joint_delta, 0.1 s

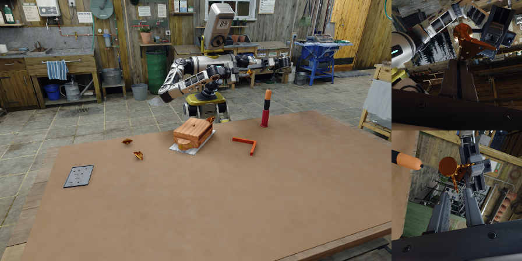R joints 67 30 -54 105 -54 46 -164, 392 75 1108, -16 98 -9, -51 -1 86, 20. L joints 67 72 -53 117 -16 60 82, 339 125 1123, -15 -98 -10, 85 -18 50, 3. Torso joints 340. Base. Camera 1609 -569 1407, -86 25 -44, 28 96 0

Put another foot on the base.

R505482489494488493502496 L499500500500501500499497
